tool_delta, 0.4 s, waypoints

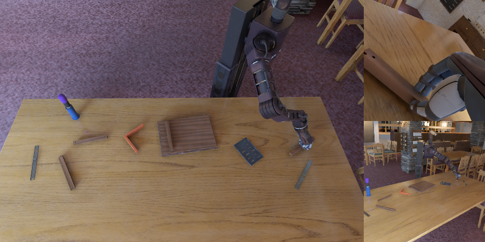R 714 1157 558, 8 99 -12, 56 -15 -81, 13, tips 13 25 105, 19 50 105, 6 51 106, -8 35 51, -18 34 46. Base. Camera 1180, 1 85 52, 100 -2 0

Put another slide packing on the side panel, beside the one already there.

R499506500534500500487t500504499i500498499m500496498r500500500l500500500 B500500500
